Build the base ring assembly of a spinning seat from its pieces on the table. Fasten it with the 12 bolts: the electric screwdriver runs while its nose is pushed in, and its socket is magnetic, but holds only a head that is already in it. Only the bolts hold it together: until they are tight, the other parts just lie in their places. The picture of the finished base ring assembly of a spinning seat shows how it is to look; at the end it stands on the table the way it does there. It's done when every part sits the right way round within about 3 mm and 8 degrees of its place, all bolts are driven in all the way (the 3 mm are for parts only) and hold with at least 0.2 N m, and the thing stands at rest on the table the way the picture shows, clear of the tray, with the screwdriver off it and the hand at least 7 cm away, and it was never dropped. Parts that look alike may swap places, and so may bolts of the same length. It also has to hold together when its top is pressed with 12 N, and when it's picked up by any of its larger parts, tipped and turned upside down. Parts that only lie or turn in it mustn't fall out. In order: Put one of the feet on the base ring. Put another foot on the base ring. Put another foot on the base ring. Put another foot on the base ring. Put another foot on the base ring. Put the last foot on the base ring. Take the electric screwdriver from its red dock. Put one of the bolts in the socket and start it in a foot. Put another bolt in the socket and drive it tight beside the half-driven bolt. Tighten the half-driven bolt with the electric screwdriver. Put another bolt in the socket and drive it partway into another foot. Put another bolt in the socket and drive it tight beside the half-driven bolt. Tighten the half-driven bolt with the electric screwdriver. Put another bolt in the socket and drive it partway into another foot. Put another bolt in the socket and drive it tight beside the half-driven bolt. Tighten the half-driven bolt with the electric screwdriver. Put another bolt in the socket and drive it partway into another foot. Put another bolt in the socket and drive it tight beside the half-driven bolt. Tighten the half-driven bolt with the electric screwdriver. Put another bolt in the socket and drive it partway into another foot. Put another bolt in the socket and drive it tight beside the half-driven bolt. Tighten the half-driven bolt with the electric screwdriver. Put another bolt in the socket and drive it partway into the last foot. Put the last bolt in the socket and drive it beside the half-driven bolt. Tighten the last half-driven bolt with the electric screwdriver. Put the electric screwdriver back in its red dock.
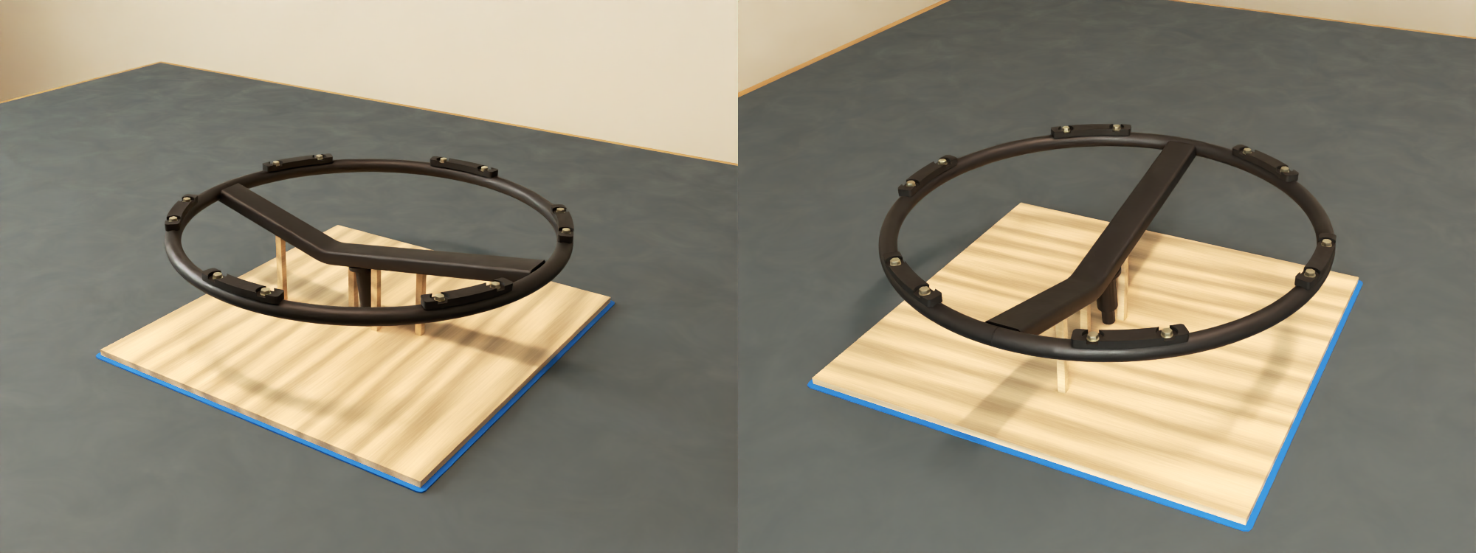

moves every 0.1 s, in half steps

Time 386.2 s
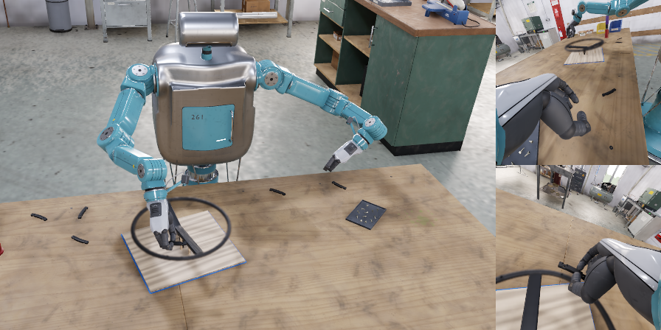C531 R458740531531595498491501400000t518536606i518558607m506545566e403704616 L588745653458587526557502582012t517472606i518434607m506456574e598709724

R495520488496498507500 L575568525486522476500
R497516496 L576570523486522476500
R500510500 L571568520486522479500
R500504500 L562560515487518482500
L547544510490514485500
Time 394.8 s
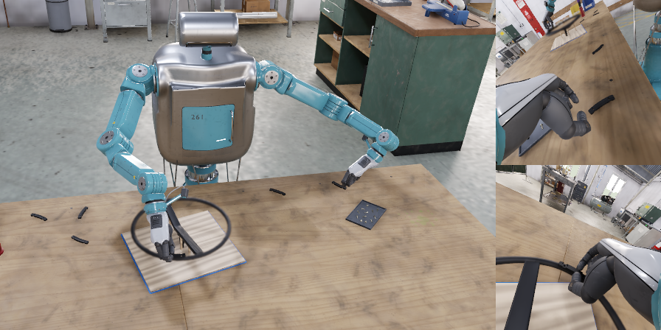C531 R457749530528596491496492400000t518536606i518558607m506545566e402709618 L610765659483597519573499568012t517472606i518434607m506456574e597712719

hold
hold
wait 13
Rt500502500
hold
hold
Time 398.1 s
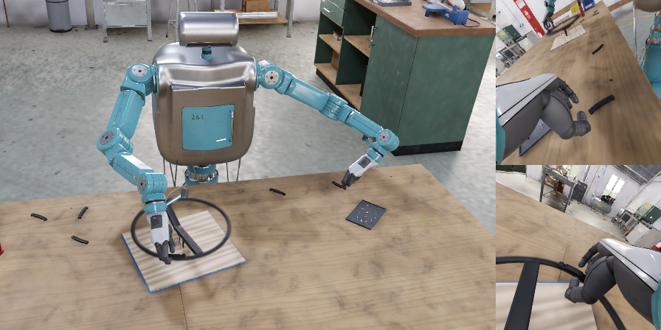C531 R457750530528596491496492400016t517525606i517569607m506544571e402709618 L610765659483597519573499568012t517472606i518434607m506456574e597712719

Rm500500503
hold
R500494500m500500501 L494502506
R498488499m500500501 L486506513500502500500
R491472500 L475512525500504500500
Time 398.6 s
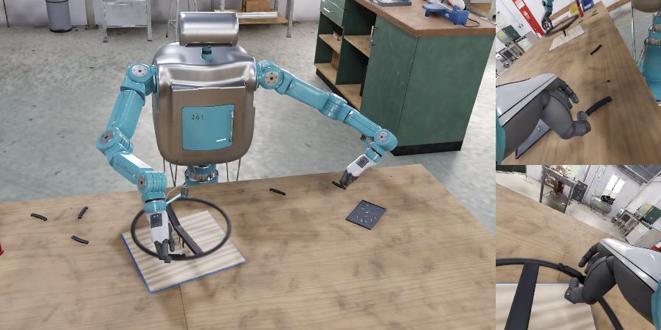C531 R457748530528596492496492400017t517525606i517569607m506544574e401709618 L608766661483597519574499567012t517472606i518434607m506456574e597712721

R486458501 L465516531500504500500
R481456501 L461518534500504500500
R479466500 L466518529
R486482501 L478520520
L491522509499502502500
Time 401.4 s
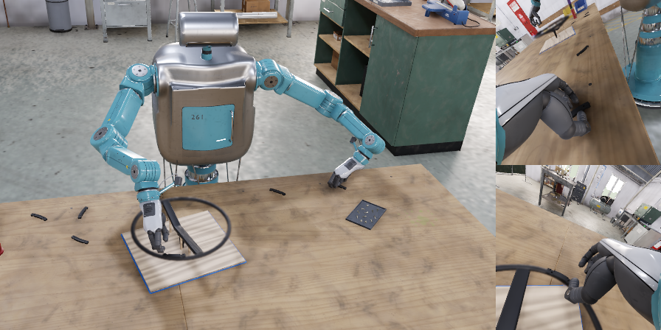C531 R453739530528596491496492400017t517525606i517569607m506544574e397706618 L600773668483597520576500565012t517472606i518434607m506456574e594714731

L500504500
L500504500
L500504500
hold
L500504500t500498501i500502501
Lt500499500i500501500
Lt500497499i500503499m500500499
Lt500494498i501505498m500500497
Li501505498
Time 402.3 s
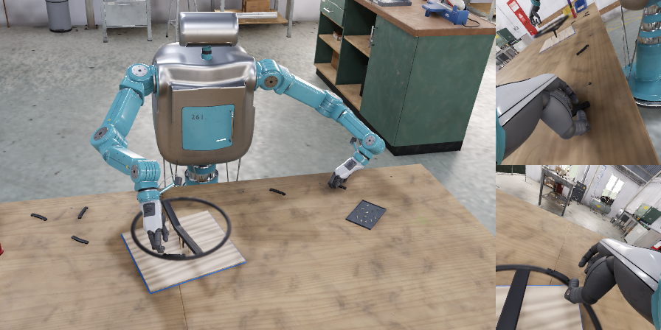C531 R453739531528596491496492400017t517525606i517569607m506544574e397706618 L601773668484597520576500565008t518470605i518437607m506456573e594714731

Lt500495499m500500497
Li500503500m500500497
Lt500497500i500502500m500500497
Lt500497500i500502500m500500497
L500502500i500503500m500500497
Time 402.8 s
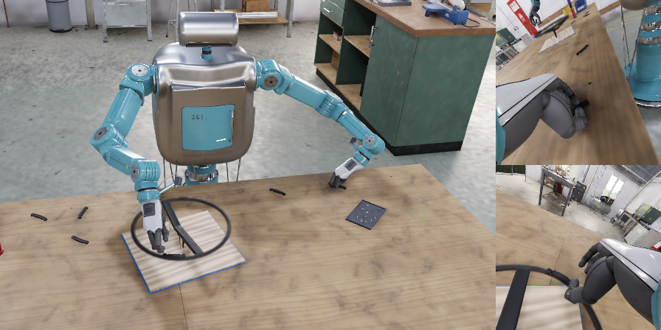C531 R453739531528596491496492400017t517525606i517569607m506544574e397706618 L600773668484597520576500565001t518464604i519441606m506456568e594714731

Lt500497500m500500497
L500504500t500497499i500504499m500500497
Lt501496499i501504499
Lm500499498
Lt500496499
L499504502m500499499
hold
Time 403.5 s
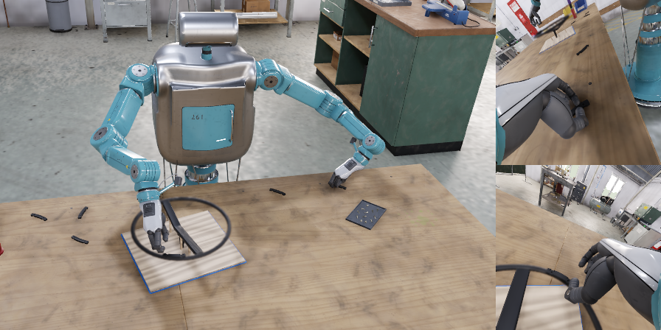C531 R453739531528596491496492400017t517525606i517569607m506544574e397706618 L600773668484597519576500565001t518464605i519442607m506455563e594714731

hold
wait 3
Le481534494
hold
L499504502t500495498i500504498
L499504502503500499500
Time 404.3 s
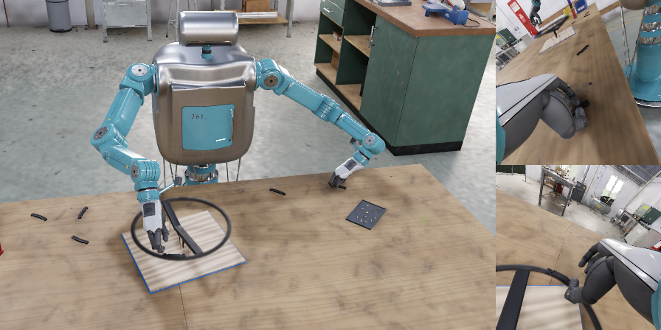C531 R453739531528596491496492400017t517525606i517569607m506544574e397705618 L600773668483597519576500565001t518464605i519442607m506455563e592718730

hold
hold
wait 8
R502500501499500497500 L500500500
R503498506503500495500 L499496502
R509496514506502489500t500501500 L498486499
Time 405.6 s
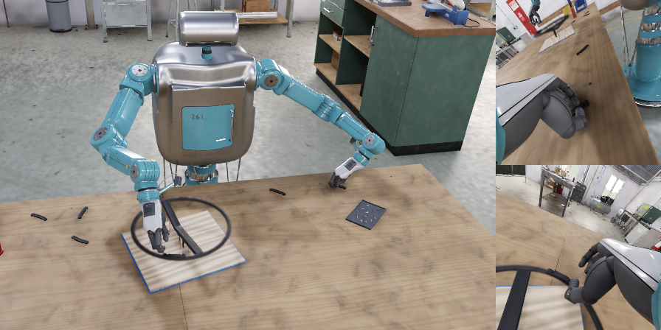C531 R453739531530595492496493400017t517525606i517569607m506544574e397706618 L600773668484597520576499565000t518464605i518442607m506455563e592718730

R515494526510504482500t500503499i500497499m500500498 L496472498501498503500i501505498
R521492536515506476500m500500497 L490464490504494505500
R524488540518508471500m500500497 L476462480507490508500
R526490544520508468500t500502500m500500497 L464462469510486515500
R527488547520508468500i500499500m500500497 L454466459515480519500
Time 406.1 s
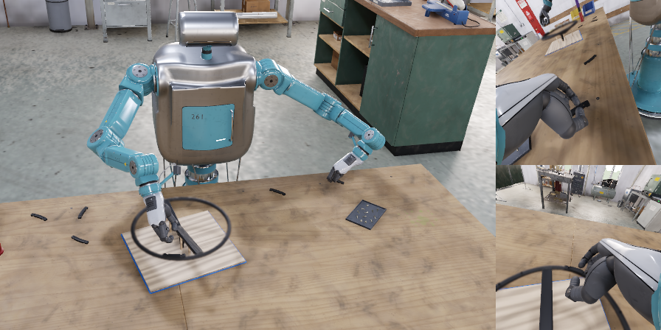C531 R459736541551586502490508401012t517528606i517566607m506544571e393710621 L595764664476594523571501570000t518464605i519442607m506455563e593716729

R528488549520506468500i500499500m500500497 L447470455517478523500
R528488549520506468500t500499501i500500501m500500505 L443470453517476523500
R526490548521508466500i500501501e480522516 L442470455517476523500
R526492548521508466500 L442472455517474523500
R528492549520506468500m500500501 L442472452516474525500
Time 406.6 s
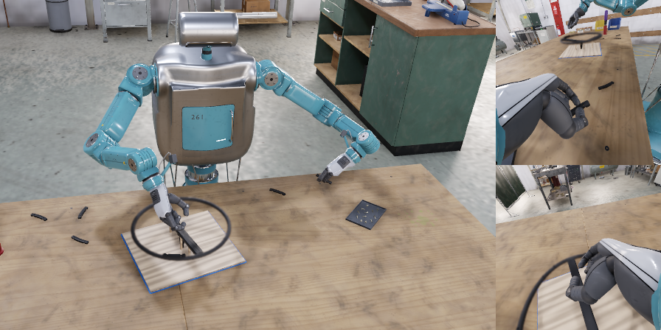C531 R467733554574566511488529405012t517528607i518566607m506544574e388716625 L580755652452582530554501584000t518464605i519442607m506455563e592720722

R530490550520506468500 L442472452516476525500
R530492550520508468500 L442472455517476523500
R530494550519508465500 L442474455517474523500
R531492551519508465500 L441474457519474524500
R531492551520508468500 L444474456519476524500
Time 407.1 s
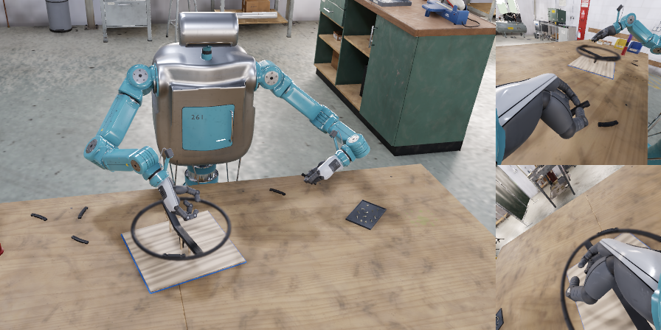C531 R476729568591538515494549413012t517528607i518567607m506543574e386725633 L563747640429565528533496594000t518464605i519442607m506455563e589725717

R532492549520506468500 L444474456517476523500
R530492550520506468500 L441474457517474523500
R529492552520508468500 L439472458517474523500
R531492553519508465500 L440470456516474525500
R531492551519508465500 L441472454516476525500
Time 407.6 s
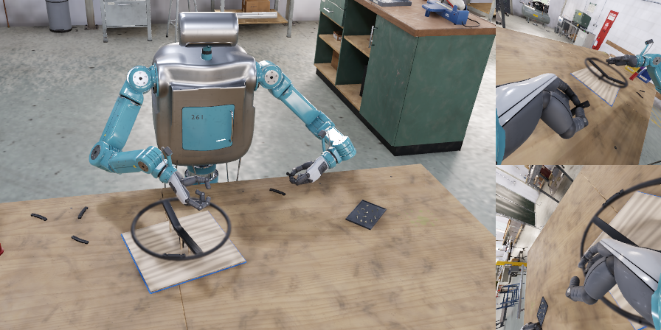C531 R484726582599506512505564424012t517528607i518567607m506543574e387735643 L547739627412543518513486598000t518464605i519442607m506455563e585730712

R531492551520508468500 L441472454517476523500t501495498
R532494549519506469500 L440474456517474523500
R528496545515506472500 L440474456517474523500
R522496535512504477500 L442474455517474523500
R514498521509504484500 L440474456517474523500
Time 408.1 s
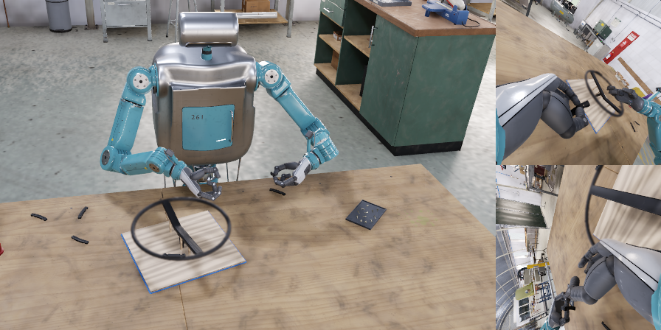C531 R491723593598478505519572434012t517528607i518567607m506543574e392745655 L531731614402522502496471596000t518464606i519442607m506455563e580735706

R508498511505502491500 L439474458517476523500
R504500505 L439470458519476524500
L438470455519474524500
R500500500 L437472457517474523500
L437476457517474523500
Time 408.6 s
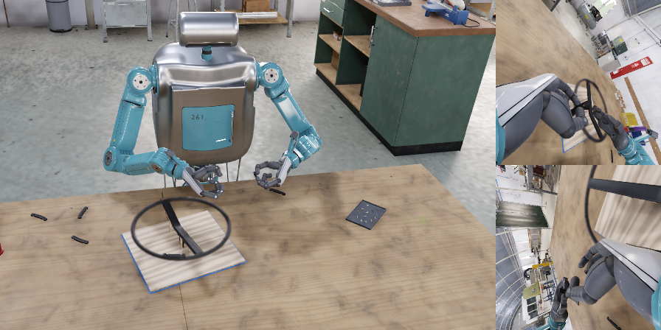C531 R492723595597475503521573435012t517528607i518567607m506543574e394746657 L514723601402502482483454587000t518464606i519442607m506455563e572739698

L437476457519474524500
L441474461517476523500
L447474467515480519500
L458480473512482516500
L472486480510488510500
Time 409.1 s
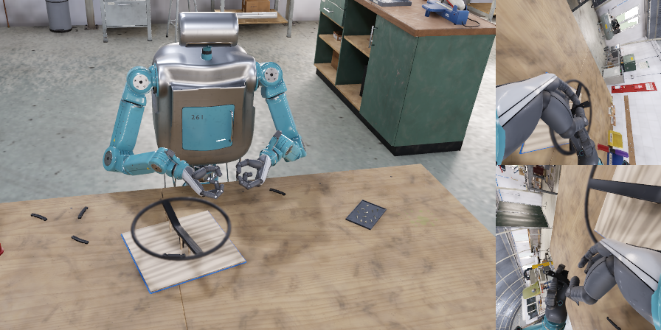C531 R492722595597475503521573435012t517528607i518567607m506543574e393746657 L500716591408487462477439576000t518464606i519442607m506455563e556745688

L483492489506492506500
hold
hold
hold
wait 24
Li501505497
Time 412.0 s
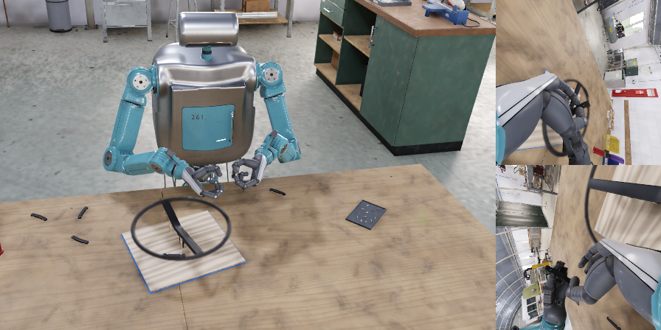C531 R492723595597475503521573435012t517528607i518567607m506543574e393746657 L498714589410486459476436573000t518464606i519442607m506455563e552745687

hold
hold
hold
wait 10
R505496498
R514490496501502498500
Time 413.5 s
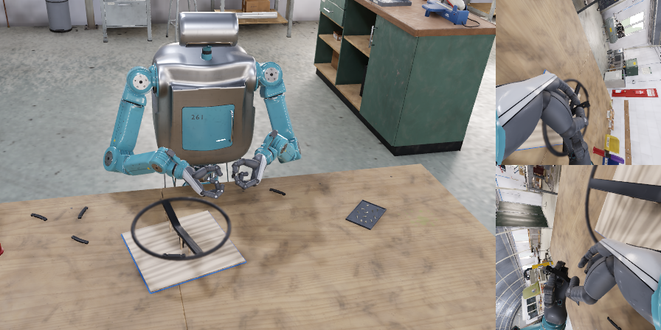C531 R493722594597474503521573435012t517528607i518567607m506543574e394746657 L498714589410486459476436573000t518464606i519442607m506455563e552745687

R526484494501504498500
R533482493503504499500
R532484495
R527488496500502500500
R519492499
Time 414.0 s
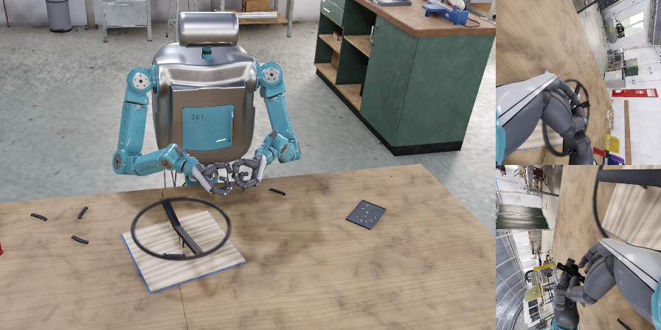C531 R501718593596474500520573435012t517528607i518567607m506543574e403747654 L498715589410486459476436573000t518464606i519442607m506455563e552745687

R512496499
R505498498
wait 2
Rt500502500i500499500
Rt500505500i500495500
hold
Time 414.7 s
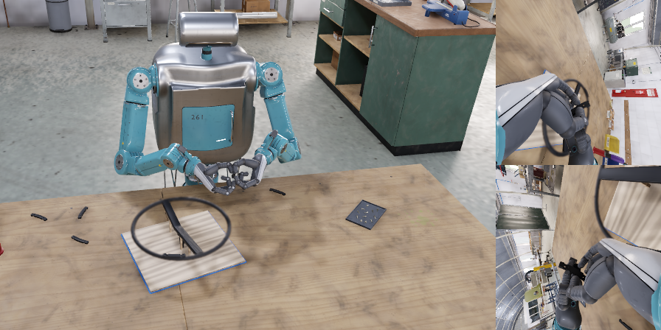C531 R502718593596474500520573435010t517530607i518565608m506543574e404747654 L498714589410486459476436573000t518464606i519442607m506455563e552745687

Rt500501499i500499499
Rt501503498i501498498m500500497
Rt501504498i501496498
Rm500500497
Rt500503499i500497500m500500497
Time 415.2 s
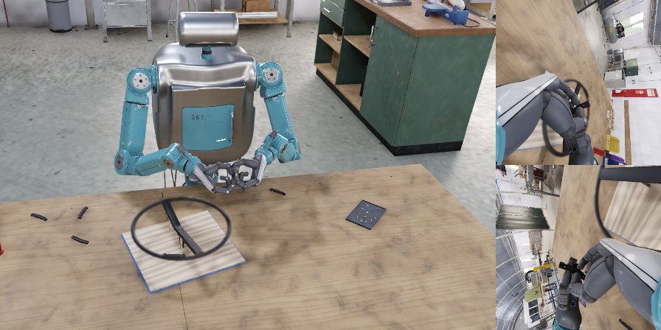C531 R502718593596474500520573435002t518535605i519559606m506543571e404747654 L498715589410486459476436573000t518464606i519442607m506455563e553745687

Rm500500497
Rt500503499i500499500m500500497
Ri500498499m500500497
Rt500504499i500497499m500500497
Rm500500497
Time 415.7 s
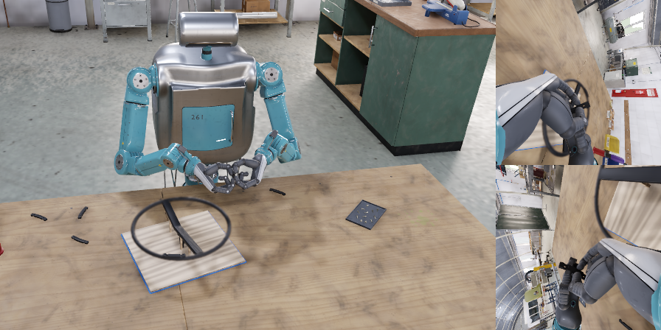C531 R502718593596474500520573435000t518536605i519558606m507543566e404747654 L498715589410486459476436573000t518464606i519442607m506455563e553745687

Rm500500497
Ri501496499m500501498
Rt501504498
Rt501505498m500501499
hold
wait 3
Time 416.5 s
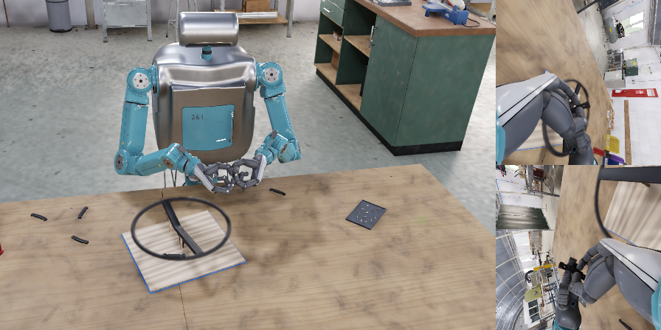C531 R502718593596474500520573435000t518536606i519558607m506545563e404747654 L498714589410486459476436573000t518464606i519442607m506455563e553745687

hold
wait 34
Lt501497499i500503499
Lt500499500i500501500
Lt500501500i500499500
Lt500502500i500498500
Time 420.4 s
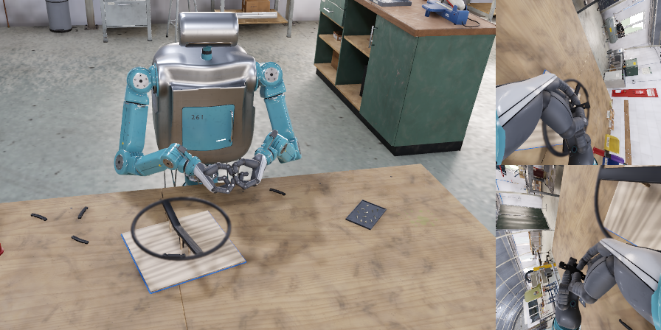C531 R502718593596474500520573435000t518536606i519558607m506545563e404747654 L498714589410486459476436573000t518464606i518442608m506455563e553745687

R502500501i500496498 Lt500503500i500497500
Lt500504501i500497500
Lt500506501i499495500m500501504
R500500500 Lt500505501m500502507
Lt500503500i499497500m500502507
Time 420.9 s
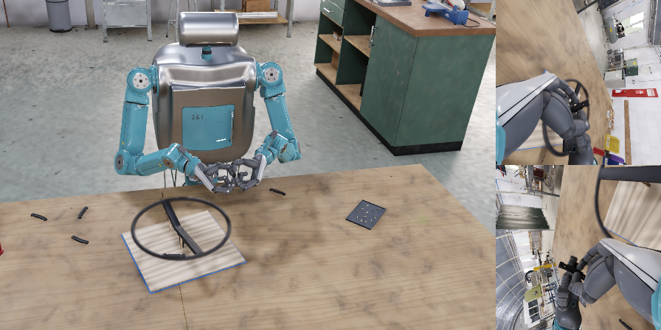C531 R502718593596474500520573435000t518536606i518558607m506545563e404747654 L498715589410486459476436573009t517470607i518436608m506456566e553745687

Lt500502500m500500506
L502500501m500499505
R497502501 L507500504
R493502501 L517502507
R488502498 L528504511
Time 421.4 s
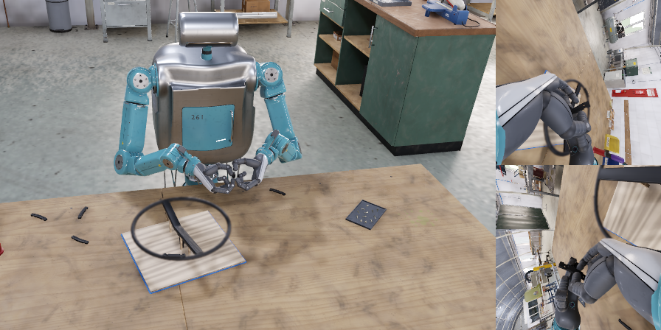C531 R501718593596474500520573435000t518536606i518558607m506545563e404747654 L500715590410486459476436573011t518472607i517435608m506456574e554745688

R481504494502502505500e480492496 L535506515497502496500
R471506491502504513500 L540506515497504489500
R460506485500504521500 L538504514496506482500
R451508478500506530500 L531504510493510476500
R445508472502508535500 L525504504491512470500
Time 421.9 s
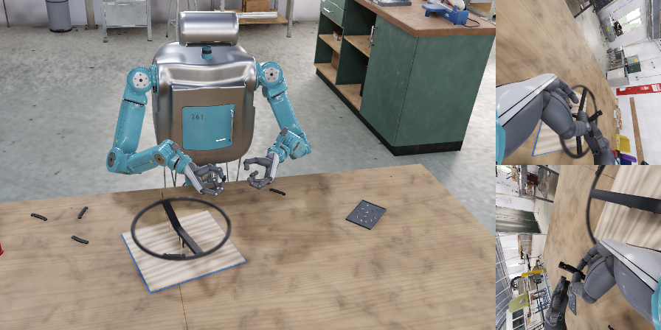C531 R492720590599488497507576435000t518536606i518558607m506545563e397744651 L509716594407496463472442577012t518472607i517435608m506456574e564742691

R441510470502510538500 L521506502490512467500
R440512468502510538500 L521506502491512466500
R442510469502510538500 L522504501490514465500
R443510467501510539500 L522504501490514465500
R444510465501508539500 L521504502491512466500
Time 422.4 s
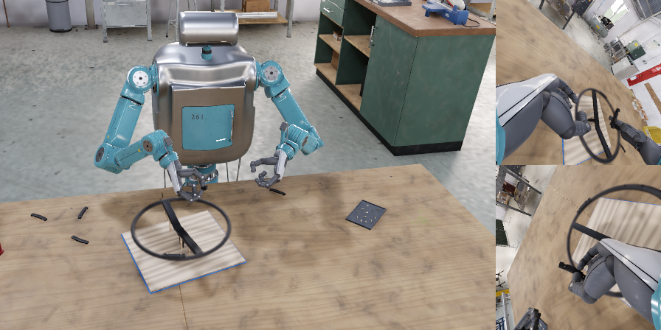C531 R477724581597523487475574437000t518536606i518558607m506545563e390735642 L515719595406523474466459585012t518472607i517434608m506456574e573734689

R444510465501508539500 L521502502490512465500
R444510465502510538500 L520504502490514465500
R444512465502510538500e487460466 L520504502491514466500
R445512468503510540500 L518504501491512466500
R446512469501510539500 L518504501489512467500
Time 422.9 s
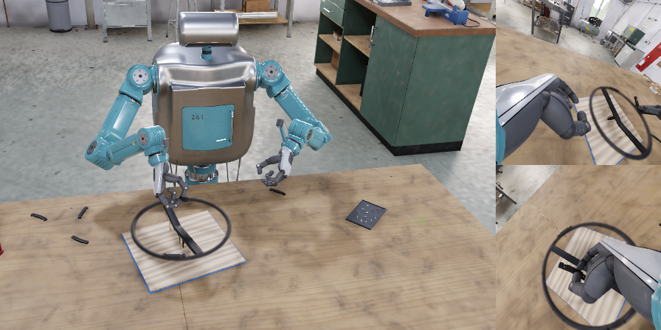C531 R461729571581555480445560442000t518536606i518558607m506545563e386725633 L520721596416550481466478591012t518472607i517435608m506456574e580727686

R447512471501508539500 L519504503489512467500
R445512470501508539500 L518504505490512465500
R446510469502510538500 L517504502490514465500
R449512468502510538500 L517506502490514465500
R449512468501510539500 L519506503491512466500
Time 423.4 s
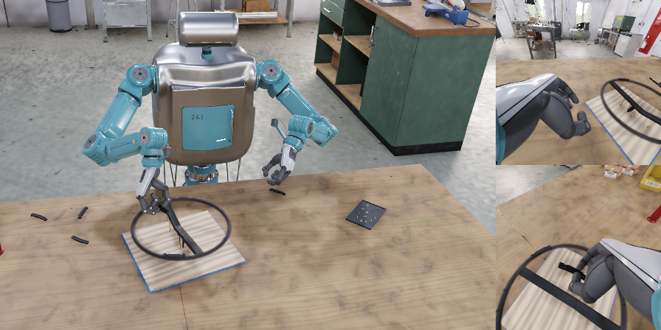C531 R446733562555580476423537448000t518536606i518558607m506545563e387717627 L526723596434573484473497596012t518472607i517434608m506456574e584722685

R449512468501510539500 L518506505491512466500
R449514468501510539500 L518506505490512465500
R451516469502508538500 L516506504490512465500
R454520471502508535500e507480488 L515508506491514466500
R460522476501506528500 L516508504491514466500
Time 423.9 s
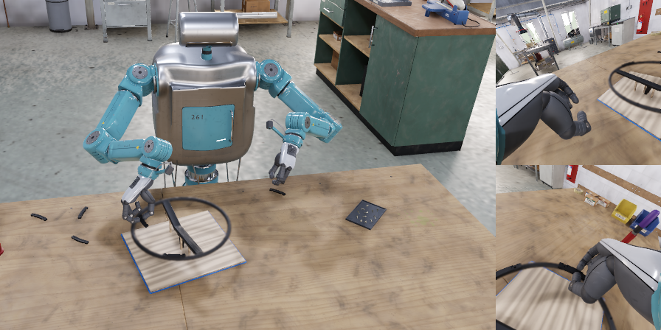C531 R432737554522594474411509455000t518536606i518558607m506545563e389711622 L531726598458589483486512598012t518472607i517434608m506456574e587717684

R472524485499506518500 L516506504490512465500
R484524491499504511500 L516506504489512467500
R493520496 L516506504489512467500
R498512499 L513508505490512467500
L512506507493510471500
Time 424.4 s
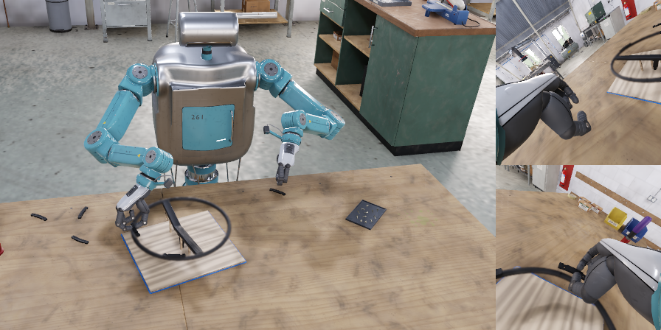C531 R427743551513595473409500458000t518536606i518558607m506545563e390712622 L536728599486596477503523597012t518472607i517434608m506456574e589714685

L511506506494508477500
L508504502495506484500
L502502501498504492500
L500500500
hold
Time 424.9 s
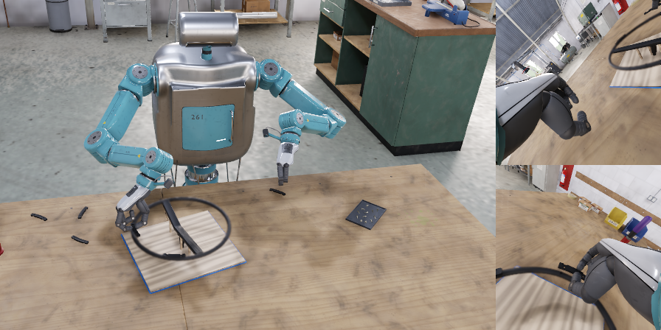C531 R427743551513595473409500458000t518536606i518558607m506545563e390712623 L538729600497597475511526596012t518472607i517435608m506456574e590713686

L500500500500500500500
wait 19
Rt500505498
hold
Ri501495498
hold
hold
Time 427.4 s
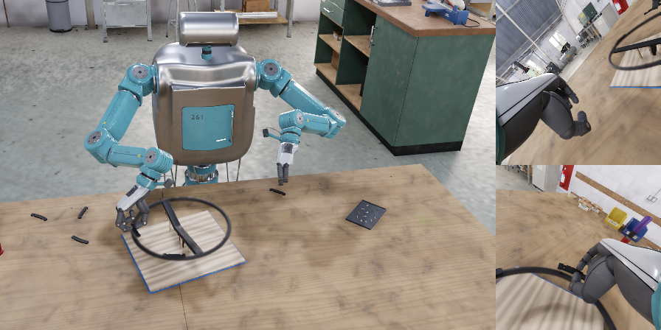C531 R427743551513595473409500458000t518536606i519558607m506545563e390712623 L538729600497597475511526596012t518472607i517434608m506456574e590713686

hold
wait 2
R500502500
R500506500501498503500
R500510500
R500512500
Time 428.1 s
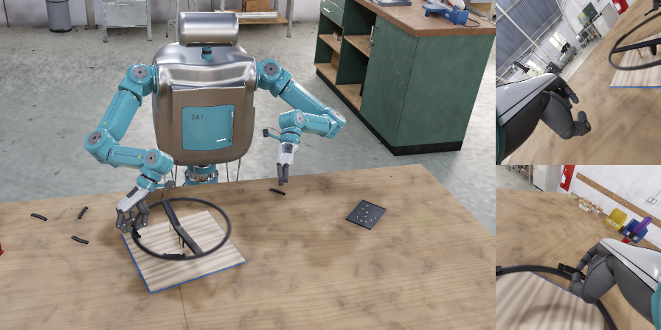C531 R427744551512596473410499457000t518536606i519558607m506545563e390712623 L538729600497597475511526596012t518472607i517434608m506456574e590713686

R500512500500498500500
R501510498
R500510500500498500500
R502512501
R500512500499498502500
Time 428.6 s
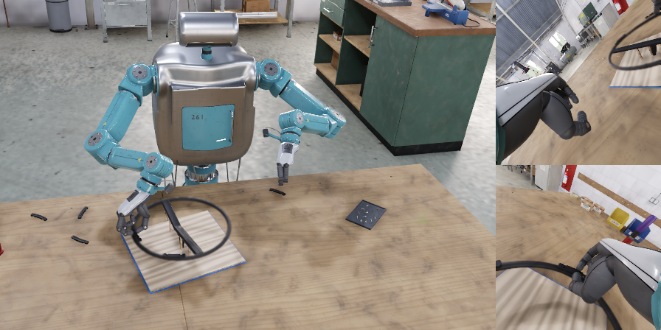C531 R427747551512596474411499455000t518536606i519558607m506545563e390713623 L538729600497597475511526596012t518472607i517434608m506456574e590713686

R501510498
R500508500
R500504500
R500504500
hold
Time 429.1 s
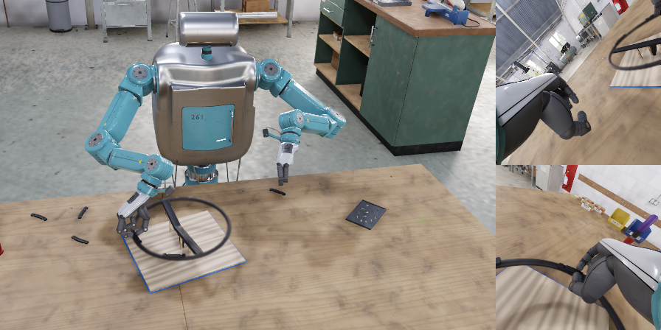C531 R427749551512596473411498455000t518536606i519558607m506545563e390714624 L538729600497597475511526596012t518472607i517434608m506456574e590713686

R500504500
R500504500
R500504500
R500500500
hold
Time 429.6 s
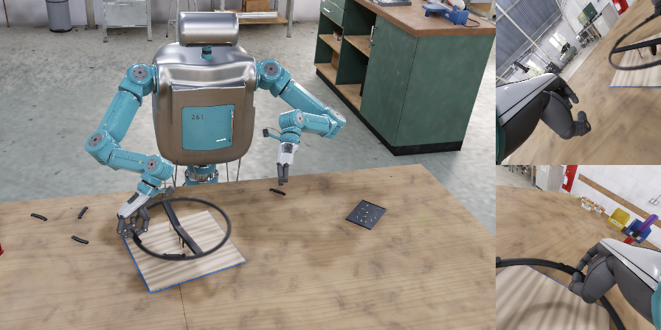C531 R427749551512596473411498455000t518536606i519558607m506545563e390714624 L538729600497597475511526596012t518472607i517434608m506456574e590713686

hold
hold
hold
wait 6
Rt500503499i500498499
Rt501500500i500499500
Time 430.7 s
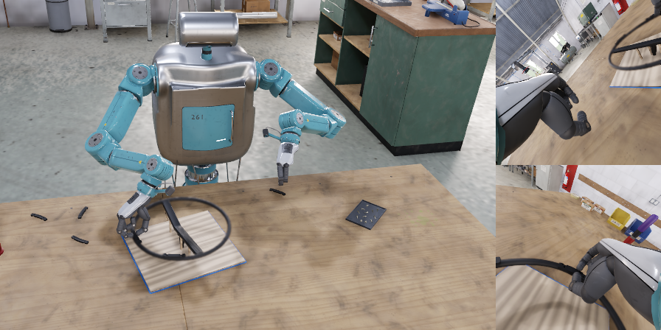C531 R427749551512596473411498455000t518536606i518558607m506545563e390714624 L538729600497597475511526596012t518472607i517435608m506456574e590713686

Rt500499500i500501500
Rt500498500i500502500
Rt500497500i500503500
Rt500497500i500503500
Rt499491500i499508500m500499504
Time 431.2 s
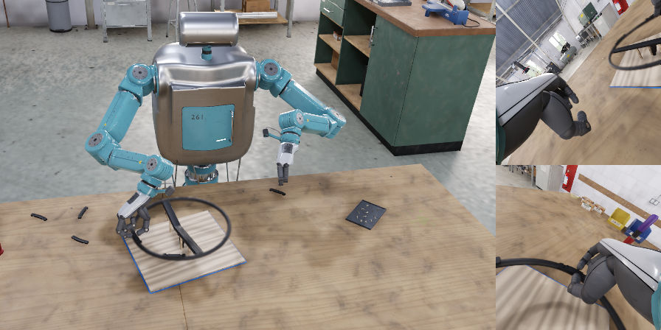C531 R427749551512596473411498455005t518533606i518561607m506545563e390714624 L538729600497597475511526596012t518472607i517435608m506456574e590713686

Rt499491501i499508500m500498507
Rm500499508
Rt500497500i499503500m500500506
Rm500501504
Rm500500503
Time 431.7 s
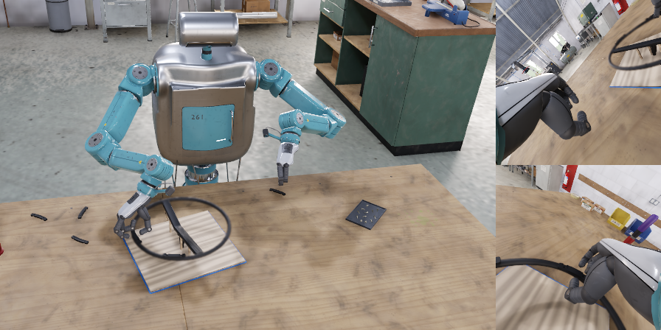C531 R427749551512596473411498455017t517525606i517569607m506544573e390714624 L538729600497597475511526596012t518472607i517435608m506456574e590713686

R500498500
R500492500
R497478505
R493462512
R490458518
